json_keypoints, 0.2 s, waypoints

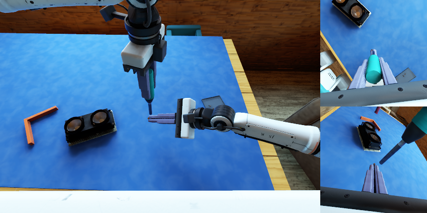R 435 28 82, 29 80 -52, 92 -9 37, 2. L 439 32 254, 0 0 -100, 94 -34 -1, 33. Base. Head 0 56. Camera 141 0 604, 56 0 -83, 0 -100 0
{"right": {"points": [400.4, -68.3, 145.0, 424.8, 29.1, 78.4, 444.9, 27.2, 86.5]}, "left": {"points": [439.5, 31.7, 373.8, 464.1, 23.1, 253.6, 414.0, 41.4, 253.9]}, "base": [0.0, 0.0, 0.000], "head": [-0.002, 0.977]}

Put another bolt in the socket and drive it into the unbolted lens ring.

{"right": {"points": [398.9, -73.9, 133.8, 426.2, 31.7, 82.9, 445.1, 27.0, 87.3]}, "left": {"points": [439.5, 32.1, 374.2, 448.7, 29.3, 254.2, 429.5, 36.3, 254.3]}, "base": [0.0, 0.1, 0.000]}
